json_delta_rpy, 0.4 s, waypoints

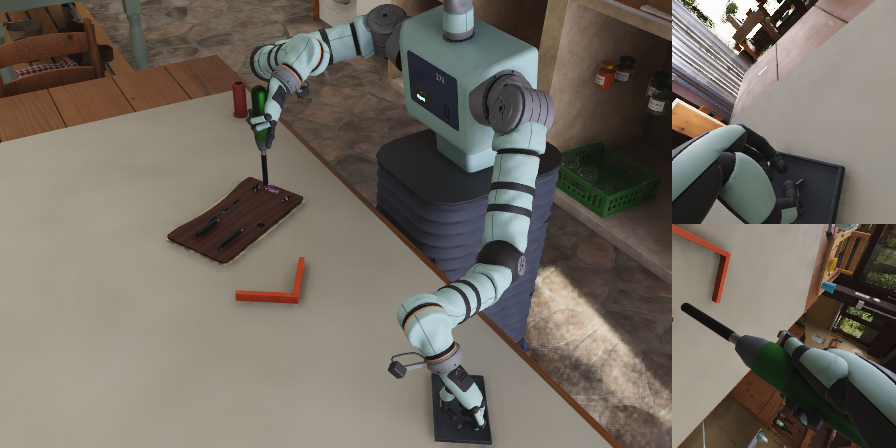R 559 -47 320, 80 -38 -47, 34 93 -17, 0, tips 57 79 66, 17 28 69, 4 21 57. L 451 591 18, 0 -1 -100, 39 -92 1, 4, tips 15 -27 90, 15 -52 92, 5 -36 62. Base. Camera 1012 1149 1003, -40 -70 -59, -87 49 0

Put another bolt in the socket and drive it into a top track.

{"right": {"position": {"x": -0.5, "y": 0.0, "z": 0.7}, "rotation": {"roll": 0.2, "pitch": 0.2, "yaw": 0.0}, "thumb": {"thumb_x": -2.8, "thumb_y": 0.2, "thumb_z": 2.0}, "index": {"index_x": 0.0, "index_y": -1.5, "index_z": -6.1}, "middle": {"middle_x": 0.4, "middle_y": 3.7, "middle_z": -6.1}}, "left": {"position": {"x": 1.9, "y": 0.2, "z": -14.3}, "rotation": {"roll": -0.2, "pitch": -0.3, "yaw": 0.8}, "thumb": {"thumb_x": 0.2, "thumb_y": -0.1, "thumb_z": 0.5}, "index": {"index_x": 0.4, "index_y": 0.1, "index_z": -0.6}, "middle": {"middle_x": 0.0, "middle_y": 0.0, "middle_z": 0.1}}, "base": {"forward": 0.2, "left": 0.1, "turn_left": 0.0}}
